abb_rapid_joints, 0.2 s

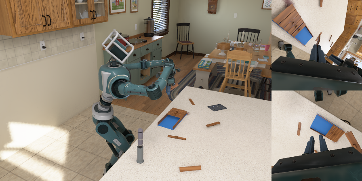R joints 107 57 -82 110 -73 105 -124, 402 -246 297, 1 2 -100, 0 100 2, 17. L joints 88 20 -72 80 -72 68 58, 512 -66 290, 0 -71 -71, 0 -71 71, 2. Torso joints 343. Base. Camera -147 -1762 985, 18 90 -39, 98 -20 0
T_ROB_R: MoveAbsJ [106.5,57.0,-82.3,110.3,-73.0,105.5,-123.7], vmax, fine, tool0;
T_ROB_R: g_MoveTo 17.4;
T_ROB_L: MoveAbsJ [87.5,20.1,-71.7,80.3,-72.2,67.9,57.8], vmax, fine, tool0;
T_ROB_L: g_MoveTo 2.3;
Set_torso [343.1];
Set_base [0.0,0.0,0.0];

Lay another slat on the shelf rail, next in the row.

T_ROB_R: MoveAbsJ [102.1,57.9,-81.4,109.0,-72.3,98.2,-125.8], vmax, fine, tool0;
T_ROB_R: g_MoveTo 21.4;
T_ROB_L: MoveAbsJ [84.9,20.7,-72.7,81.3,-73.6,65.8,56.8], vmax, fine, tool0;
T_ROB_L: g_MoveTo 0.0;
Set_base [-0.2,-0.1,0.0];
